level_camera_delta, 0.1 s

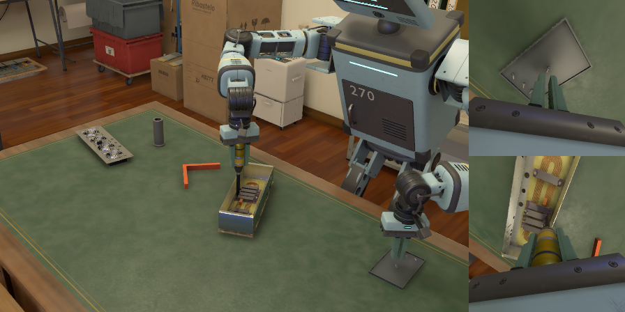R 30 776 1376, 1 100 -3, -95 0 -30, 32. L 453 879 1070, -1 100 0, -100 -1 1, 7. Base. Camera 918, 1 48 88, 100 -2 0

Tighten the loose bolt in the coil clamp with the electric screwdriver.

R500505500500500500468 L500500500500500500501 B500500500
